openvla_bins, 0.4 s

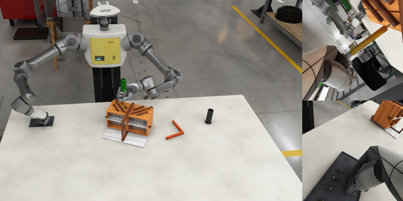R -717 147 1950, -16 66 74, 98 0 22, 0, tips 19 45 123, 20 57 124, 7 47 73, -11 45 66. L -181 3 1713, -31 59 -74, 95 19 -25, 0, tips 22 -64 115, 22 -41 73, 6 -39 73, -10 -36 67. Base. Camera 1333, 5 -80 -60

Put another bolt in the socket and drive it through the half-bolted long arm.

128 128 128 128 128 128 0 127 127 129 127 129 129 128 128 128 128 128 128 127 131 130 128 128 128 0 128 128 128 129 128 127 128 128 128 128 128 128 128 128 128
